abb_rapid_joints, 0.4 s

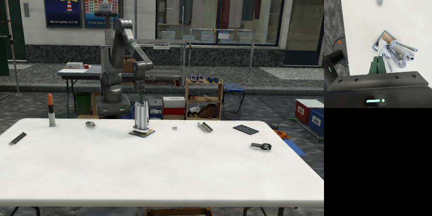R joints -26 30 94 3 54 -62, 492 144 958, 3 6 -100, 100 -7 2, 2. Torso joints 445. Base. Camera 2321 -213 1518, -92 25 -31, 26 97 2
MoveAbsJ [-25.7,29.7,93.7,2.7,53.7,-61.9], vmax, fine, tool0;
g_MoveTo 1.7;
Set_torso [445.1];
Set_base [0.0,0.0,0.0];

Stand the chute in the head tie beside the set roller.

MoveAbsJ [-28.3,31.6,91.7,-1.0,56.4,-57.7], vmax, fine, tool0;
g_MoveTo 0.0;
Set_base [0.0,0.1,0.0];
